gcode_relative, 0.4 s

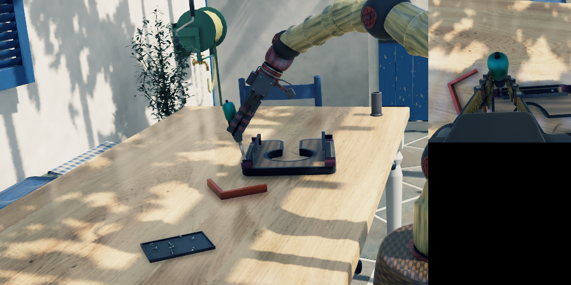R 631 -372 144, 55 11 -83, 19 -98 -1, 30. Base. Camera 21 1320 591, 36 -89 -26, -93 -36 -8

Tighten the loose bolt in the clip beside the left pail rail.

G91 G1 X20.5 Y4.4 Z-0.6 A-2.0 B10.1 C-0.2 S0.0
